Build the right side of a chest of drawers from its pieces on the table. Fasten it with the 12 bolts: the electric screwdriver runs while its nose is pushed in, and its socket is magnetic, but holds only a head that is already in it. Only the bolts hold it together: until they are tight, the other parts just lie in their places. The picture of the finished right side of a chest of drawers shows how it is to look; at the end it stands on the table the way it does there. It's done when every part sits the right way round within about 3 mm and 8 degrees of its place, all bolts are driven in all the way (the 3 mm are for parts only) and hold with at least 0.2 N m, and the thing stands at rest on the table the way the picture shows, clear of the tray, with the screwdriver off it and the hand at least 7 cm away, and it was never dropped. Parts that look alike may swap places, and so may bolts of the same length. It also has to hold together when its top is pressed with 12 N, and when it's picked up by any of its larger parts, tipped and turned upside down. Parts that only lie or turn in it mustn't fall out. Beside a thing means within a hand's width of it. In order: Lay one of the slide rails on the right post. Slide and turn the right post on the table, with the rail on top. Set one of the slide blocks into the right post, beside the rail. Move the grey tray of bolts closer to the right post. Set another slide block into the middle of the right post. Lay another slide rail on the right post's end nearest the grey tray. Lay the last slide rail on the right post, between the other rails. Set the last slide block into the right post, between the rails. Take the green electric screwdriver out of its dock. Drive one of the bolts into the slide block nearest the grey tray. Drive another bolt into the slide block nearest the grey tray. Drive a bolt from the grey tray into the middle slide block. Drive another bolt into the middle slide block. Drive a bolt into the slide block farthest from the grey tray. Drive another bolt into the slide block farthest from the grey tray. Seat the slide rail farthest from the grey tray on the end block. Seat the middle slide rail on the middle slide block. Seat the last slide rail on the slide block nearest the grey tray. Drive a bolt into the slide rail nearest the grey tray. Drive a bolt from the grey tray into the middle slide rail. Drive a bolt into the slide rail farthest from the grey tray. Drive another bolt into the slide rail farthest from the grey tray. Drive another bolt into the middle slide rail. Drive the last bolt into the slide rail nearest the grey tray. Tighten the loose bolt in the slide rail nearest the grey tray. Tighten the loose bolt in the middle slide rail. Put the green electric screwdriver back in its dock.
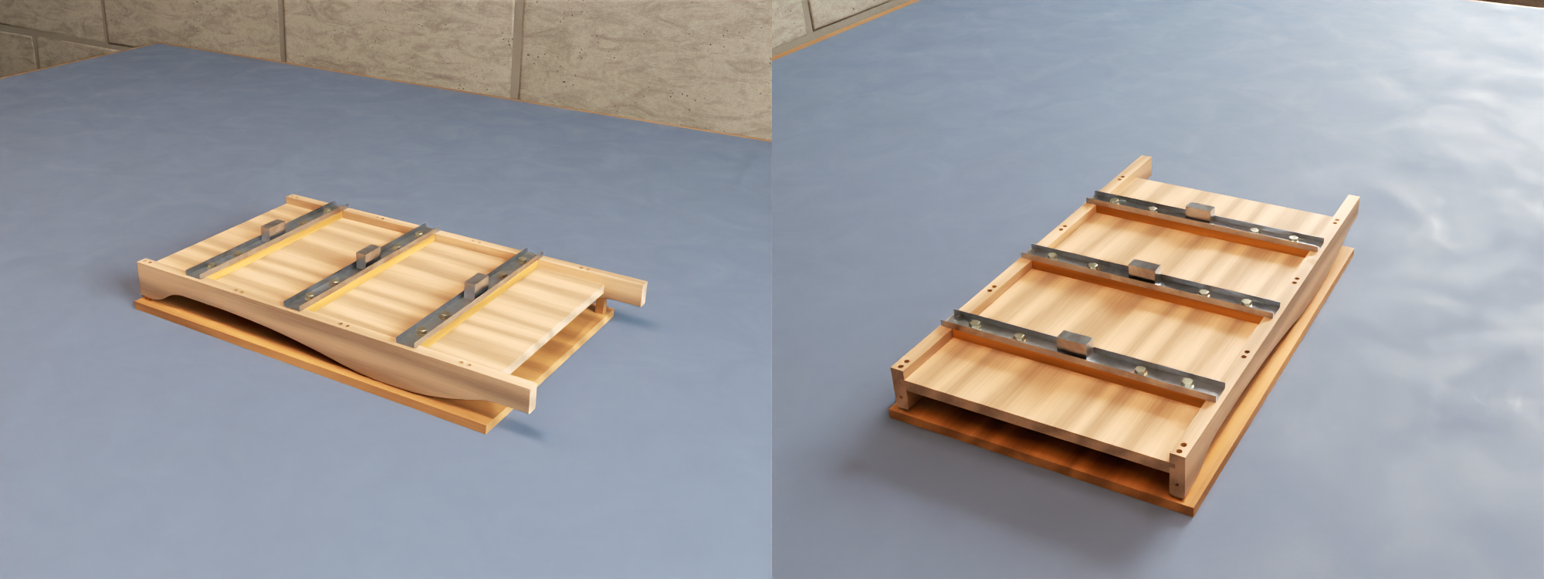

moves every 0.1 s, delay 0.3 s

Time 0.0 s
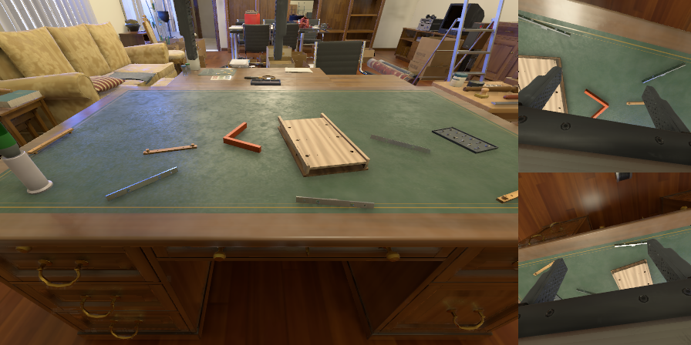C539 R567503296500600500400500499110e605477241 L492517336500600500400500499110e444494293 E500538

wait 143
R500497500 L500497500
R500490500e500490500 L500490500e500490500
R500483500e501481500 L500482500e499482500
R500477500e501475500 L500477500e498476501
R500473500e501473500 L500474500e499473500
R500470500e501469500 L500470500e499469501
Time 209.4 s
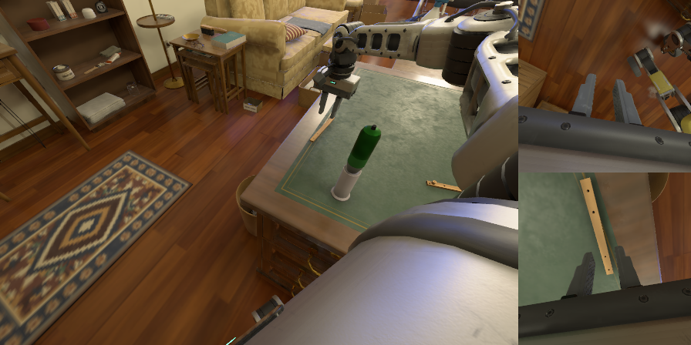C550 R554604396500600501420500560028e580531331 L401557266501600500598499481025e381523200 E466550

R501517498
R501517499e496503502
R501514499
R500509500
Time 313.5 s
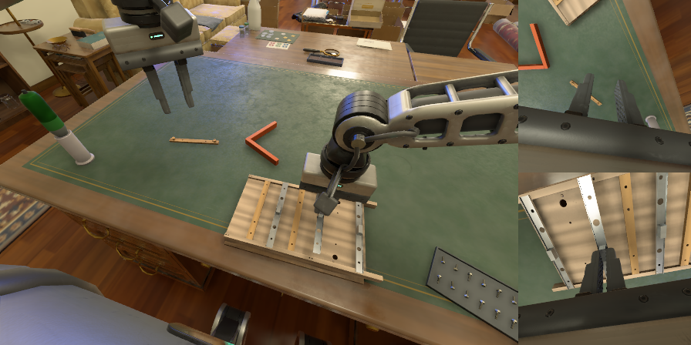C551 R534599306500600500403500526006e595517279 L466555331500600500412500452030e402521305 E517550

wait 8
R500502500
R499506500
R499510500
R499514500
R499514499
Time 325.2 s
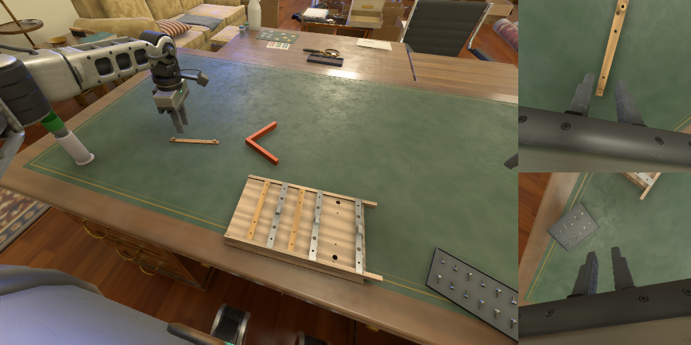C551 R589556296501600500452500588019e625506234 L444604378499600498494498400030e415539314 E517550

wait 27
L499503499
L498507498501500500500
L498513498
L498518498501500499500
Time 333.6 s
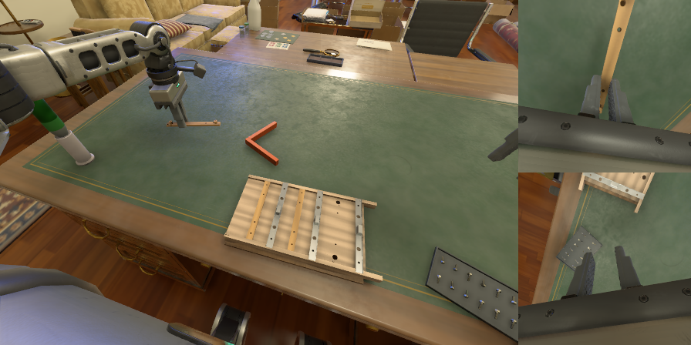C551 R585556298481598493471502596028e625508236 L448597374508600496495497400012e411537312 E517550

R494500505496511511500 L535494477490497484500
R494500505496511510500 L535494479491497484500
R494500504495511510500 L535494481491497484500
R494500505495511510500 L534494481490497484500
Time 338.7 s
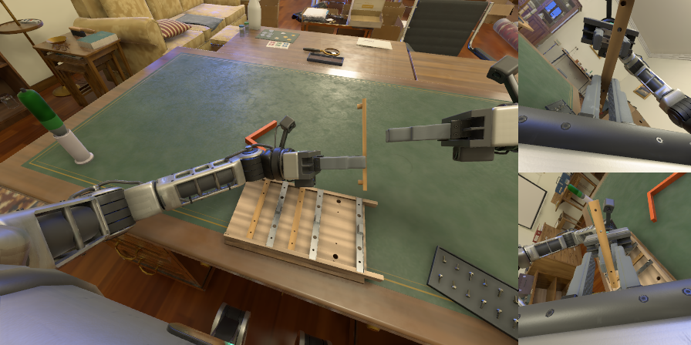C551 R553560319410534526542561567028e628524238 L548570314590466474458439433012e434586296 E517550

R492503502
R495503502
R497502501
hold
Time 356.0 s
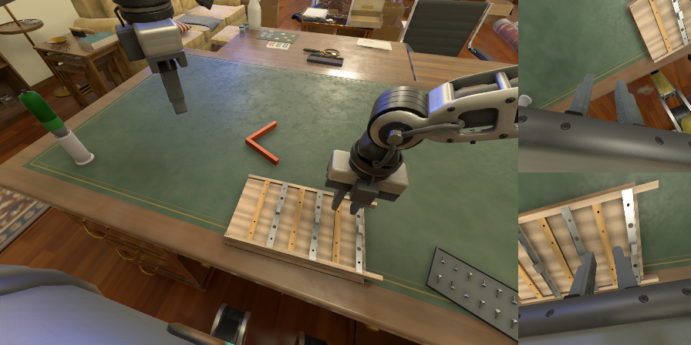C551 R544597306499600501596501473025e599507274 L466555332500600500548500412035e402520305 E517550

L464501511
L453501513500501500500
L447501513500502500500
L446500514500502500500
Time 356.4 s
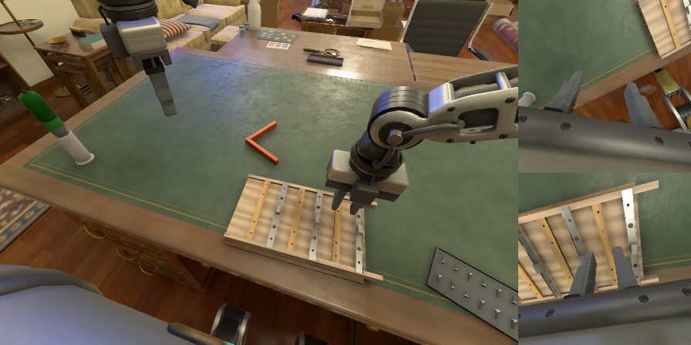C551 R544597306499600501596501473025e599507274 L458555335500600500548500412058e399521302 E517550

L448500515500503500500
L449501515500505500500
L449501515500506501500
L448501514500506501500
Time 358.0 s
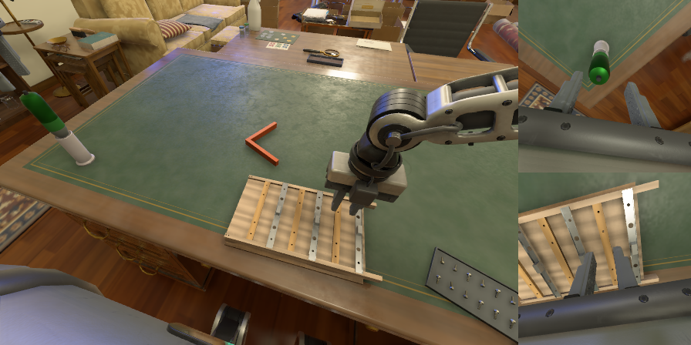C551 R544598306499600501596501473025e599507274 L375557356501600500524500403058e387525288 E517550

L501499500501500500500
hold
hold
L500500501
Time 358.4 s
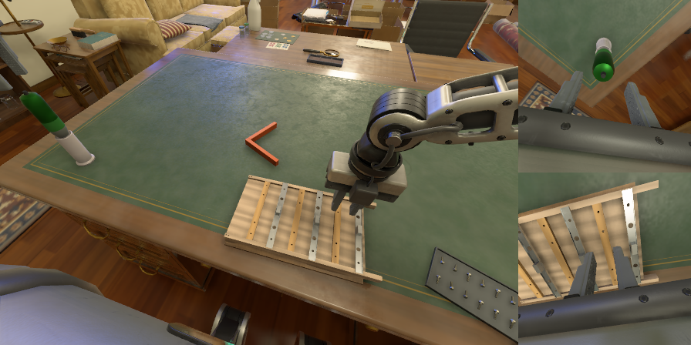C551 R544598306499600501596501473025e599507274 L373557357500600500523500403058e388525290 E517550

hold
hold
hold
hold
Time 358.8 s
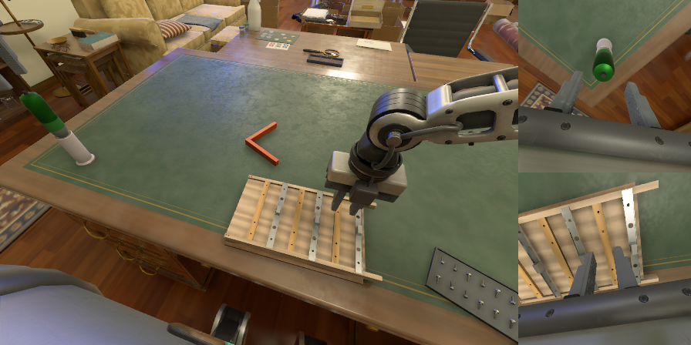C551 R544598306499600501596501473025e599507274 L373557357500600500523500403058e388525289 E517550

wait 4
L500503500
L499507500
L498515500499500500500
L498523500
L498530500
L499533500
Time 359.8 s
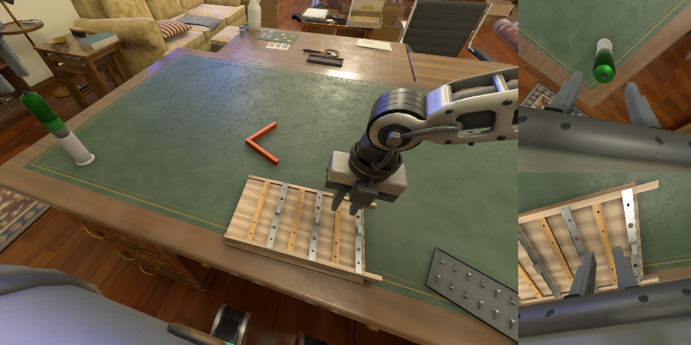C551 R544598306499600501596501473025e599507274 L373559357500600500523500403058e388525289 E517550

L500533499
L500530499
L500524499
L500519500
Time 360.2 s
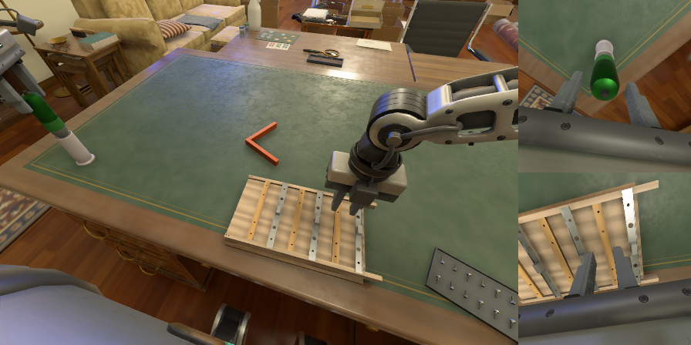C551 R544598306499600501596501473025e599507274 L373572357500600499523499403058e386528287 E517550

L500514501
L499509501
L500504500
L500501500
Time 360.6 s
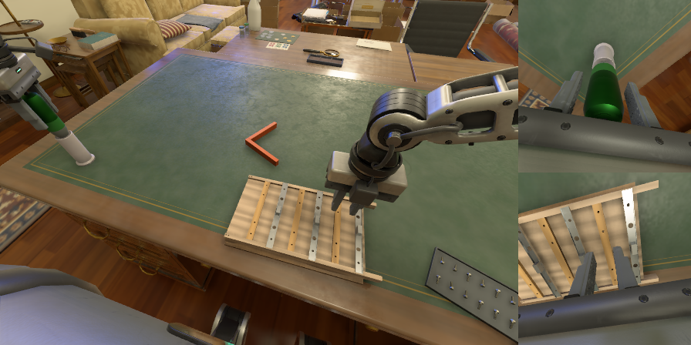C551 R544598306499600501596501473025e599507274 L373582357500600499524499403058e385531286 E517550

hold
L500500500500500500460
L500500500500500500460
L500500500500500500460
L500500500500500500462
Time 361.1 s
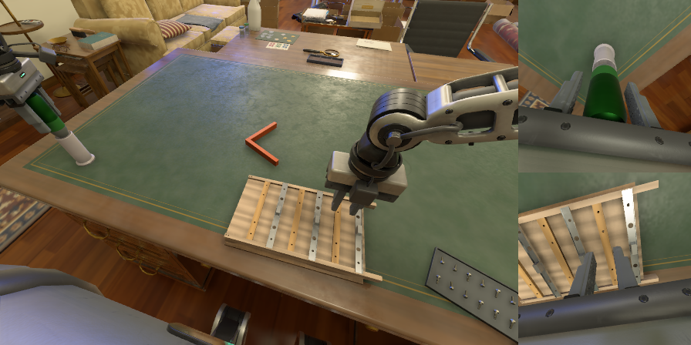C551 R544598306499600501596501473025e599507274 L373584357500600499523499403058e385531286 E517550

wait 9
R502496499500499500500 L500498500
R504490498500498500500 L500495500
R509482497500496500500 L500487500
R515476497500492500500 L501478500
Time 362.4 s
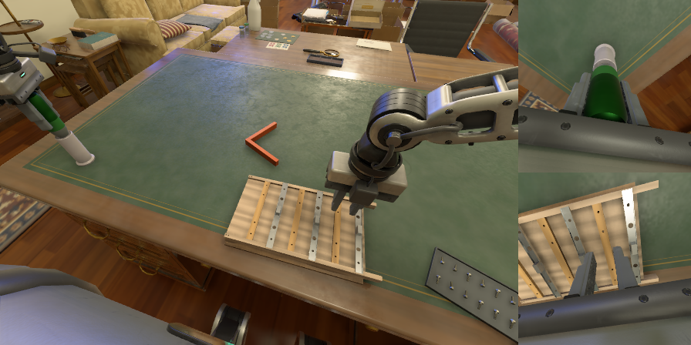C551 R544598306499600501596501473025e599507274 L373584357500600500523500403037e385531286 E517550

R524473496500488500500 L501469500
R531472494499485500500 L501463502
R533471492499483500500 L503459501
R534470491500482499500 L505459498
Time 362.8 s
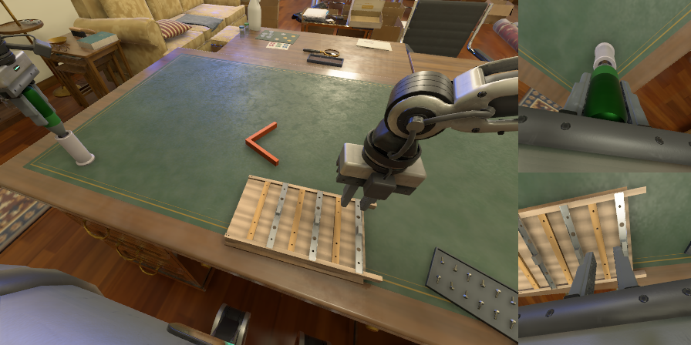C551 R548590305499600501598501480025e603504269 L373579357500600499523499403037e386530286 E517550

R535470491500482499500 L512465495500499500500
R536470491500482500500 L521472494500498500500e499492497
R536471492499482500500 L531481491500498500500
R535471493500482499500 L540489487500497500500
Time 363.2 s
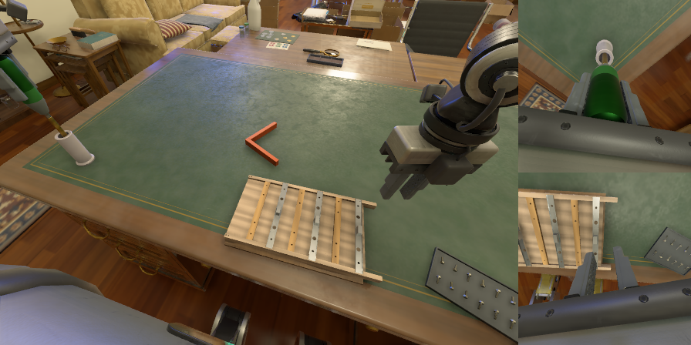C551 R562578302500600501600500505025e614502255 L374562357500600500523499403037e387527289 E517550

R532473493500483499500 L546495486500496500500
R529476494500485500500 L549497487500496499500
R522482495499489500500 L550498487499496499500
R514489495499493499500 L550499487499496499500
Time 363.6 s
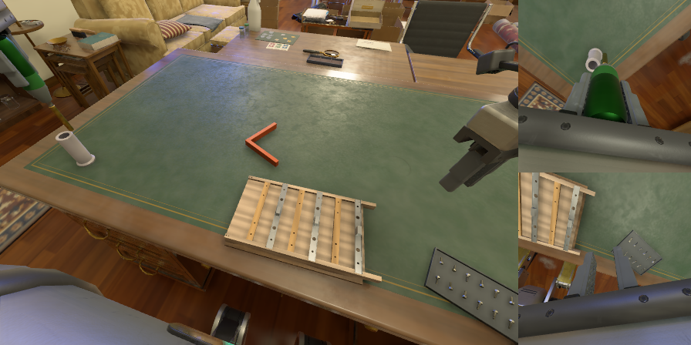C551 R578565299500600501595500531025e621503241 L386554353500600500527500404037e386526286 E517550

R507495497500497499500 L551498487500496500500
L552496487500496500500
L553496486500496499500e508495511
R500500500e497497499 L552498484500496499500
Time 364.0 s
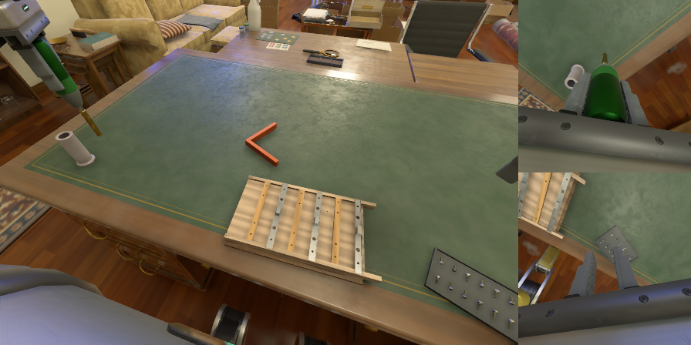C551 R587557297500600500588500547025e624504234 L408554348500600500533500405037e385527285 E517550

L551498485500496499500
L550497487499496499500e515492518
L551496487499496499500
L550495487500496500500
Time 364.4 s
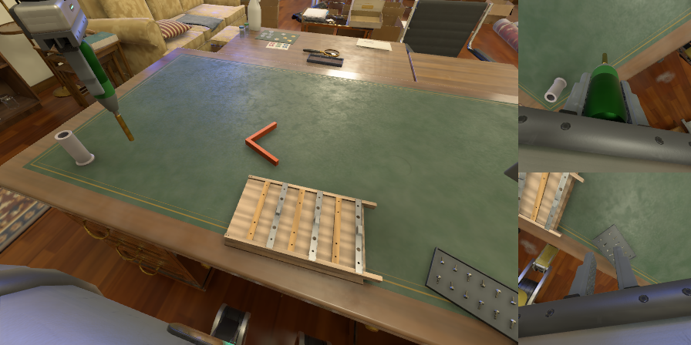C551 R588556296500600500588500548025e624503234 L430552342500600500538500408037e388524290 E517550

L545496488500496500500
L539497489500496499500
L529498492
L518498495500499500500
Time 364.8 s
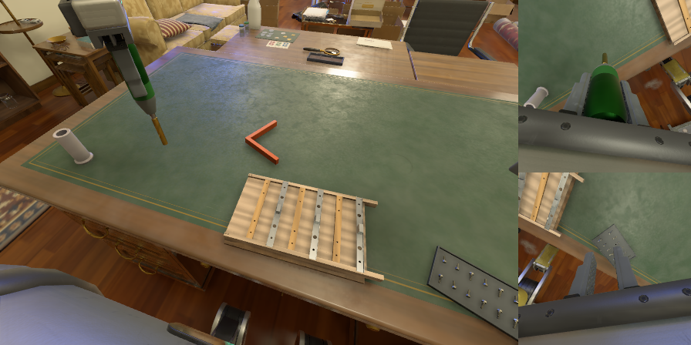C551 R588554296500600500588499548025e623502233 L452549336500600499544500410037e396520299 E517550

L509498497500499500500
hold
hold
hold
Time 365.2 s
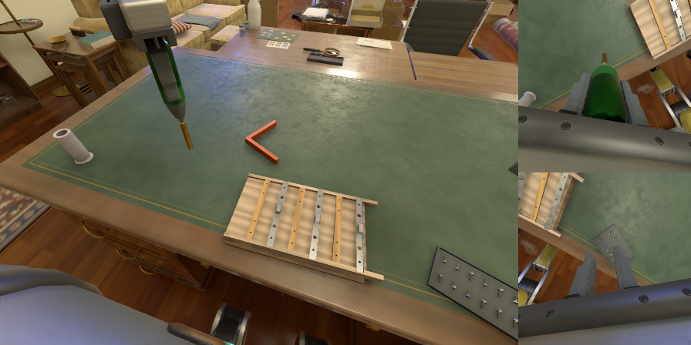C551 R588554296500600500588499548025e623502233 L465549333500600499547499412037e403518305 E517550

R500500500
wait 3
L499499500 B495500503
R498500503500499500500 L496499499500499500500 B482500511
R493499506500497500500 L490498496500498500500 B466499521
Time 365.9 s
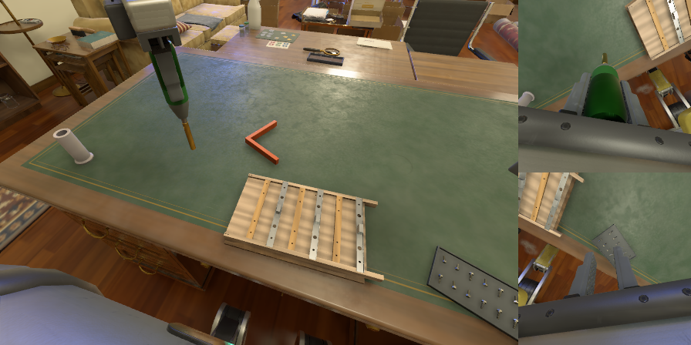C551 R588554296500600500588499548025e623502233 L466549332501600499548499412037e403517305 E517550

R489498508500496500500 L485498493501497500500 B454499528
R489499508501497500500 L486498494501497499500 B448499531
R493500506501498500500 L491499497500498500500 B450499530
L498498499 B459499525
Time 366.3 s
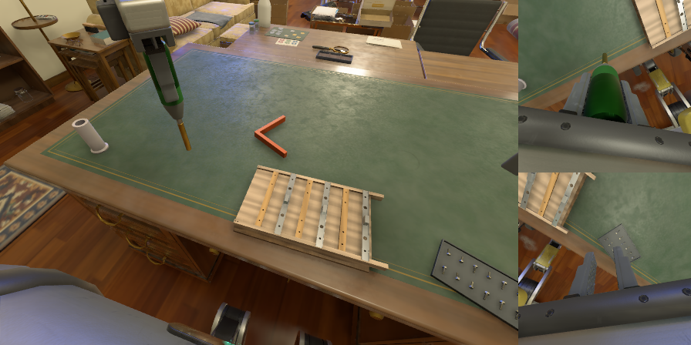C551 R586554299500600500586500550025e623501236 L463549332500600499550499413037e403518307 E517550

R504501498500501500500 L506499501500501500500 B474499517
R510501494500503500500 L512500504500502500500 B488499507
R512501491499503500500 L515500506500503500500 B489500501
R509501491499503501500 L513499505499503500500 B477500499
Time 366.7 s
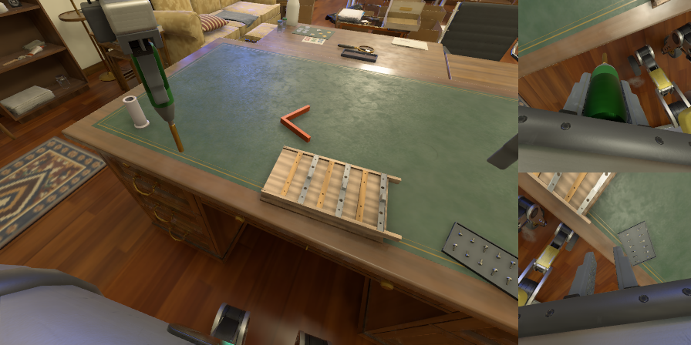C550 R584554301500600501585499552025e622501240 L460549331501600500552500414037e400519304 E517550

R503499492 L506498500500502500500 B463500500
L502497497 B458500500
R501499498 B466500500
L501499502 B482500500
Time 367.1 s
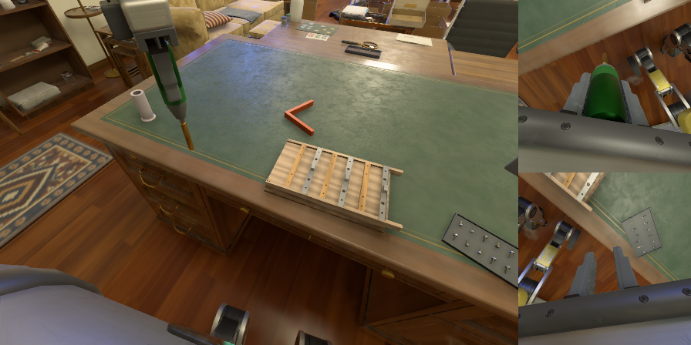C551 R587555297500600500588501548025e624502236 L465549332501600499548498412037e403518306 E517550

R501501502500501500500 B502500496
R503501499e501497496 L505500504500502500500 B521500486
R508501493500503500500 L511500505499503500500 B537499474
R511502489500504500500 L516500506499504501500 B547499466
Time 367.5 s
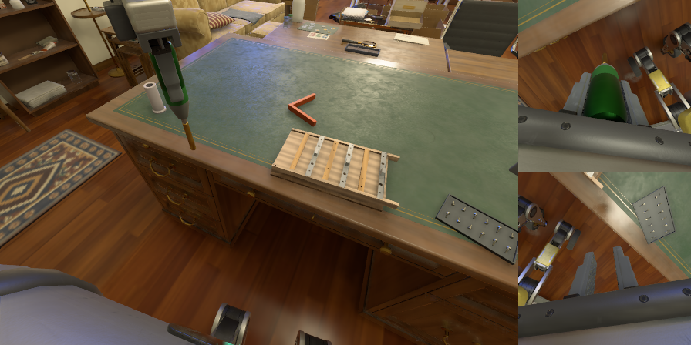C550 R588554297500600501588500548025e624503234 L466549333501600500548500412037e403518306 E517550

R510502489499504500500 L516500505500504501500 B550499463
R506500492 L510499503 B547499465
R501499497 L502498500 B537499472
R497499503501499500500 L495498497500499499500 B521499484
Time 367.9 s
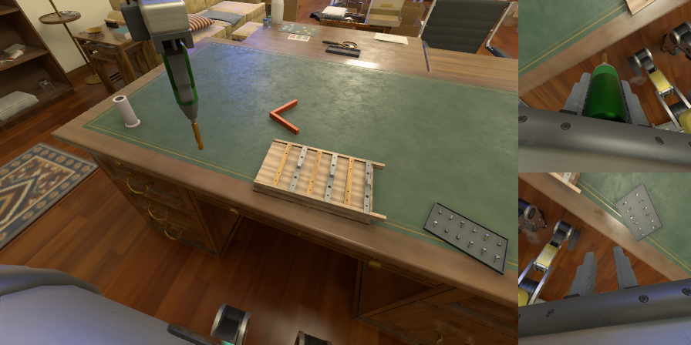C551 R591555293500600501590500544025e624504228 L470550334500600499544499410037e404517303 E517550

R492499509501497500500 L487498494501497499500
R489498511500496500500 L483498492501496500500
R491499509500496500500 L486498495500496500500
R496501506 L493499499
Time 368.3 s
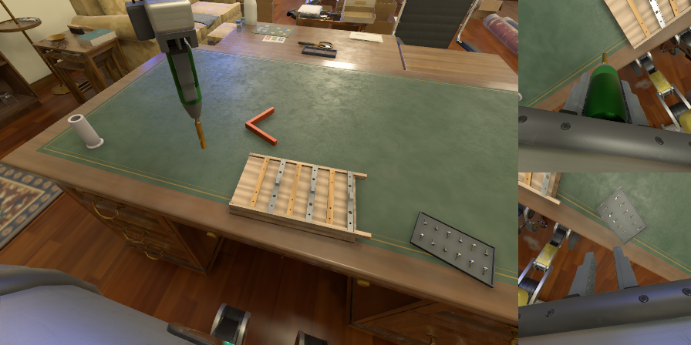C551 R591555293500600500590500544025e625505228 L470550334500600499544499410037e407517307 E517550

R499501502
R499500500 L499498499
hold
R500500500
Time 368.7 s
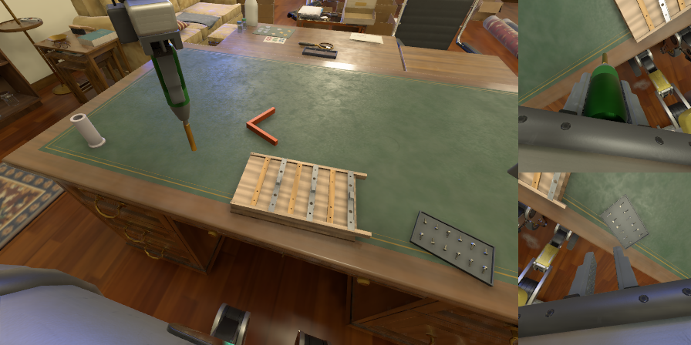C551 R588555296500600500588500548025e624503233 L466550332501600499548499412037e403518305 E517550

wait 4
E498500
E484500
E460500
E439500
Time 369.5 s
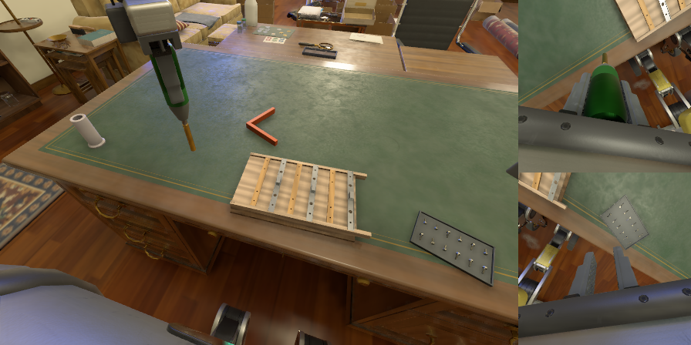C551 R588555296500600500588500548025e624503233 L466550332501600499548499412037e403518305 E517550

E435500
E452500
hold
hold
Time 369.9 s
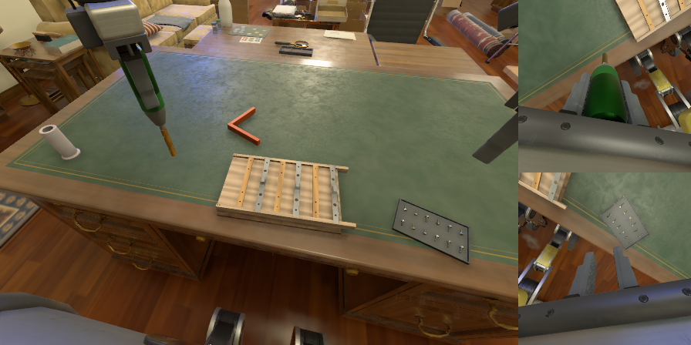C551 R578555307500600500581500559025e622503249 L452550327501600499559499419037e394518291 E510550

hold
hold
hold
hold
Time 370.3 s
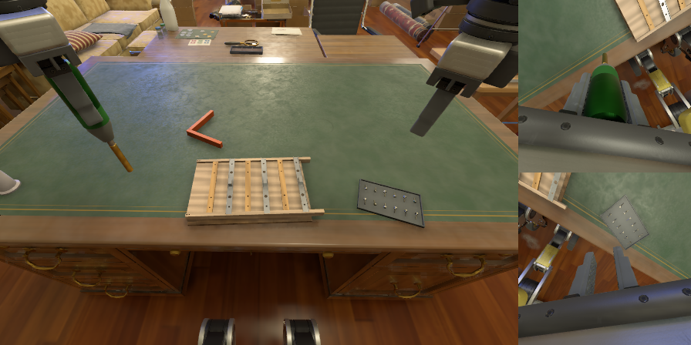C551 R565555318500600500570500571025e618503269 L437550317501600500571499430037e385518273 E500550

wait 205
R500502500500499500540
R501507502500497500540
R503514504500495500540
R505525507500491500532
R507535509500487500500
R511544511500483500500
